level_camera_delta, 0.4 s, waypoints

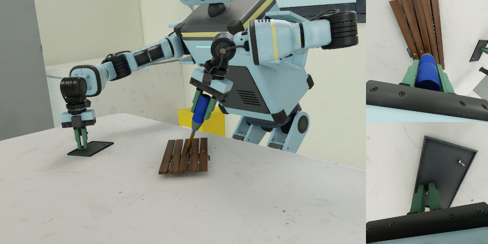R -392 433 1504, 0 100 0, 100 0 4, 10. L 29 298 1288, -36 91 22, -78 -42 47, 36. Base. Camera 453, -2 24 97, 100 8 0

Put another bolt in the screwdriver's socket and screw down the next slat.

R500506500500500500501 L500499500500500500464 B500500500
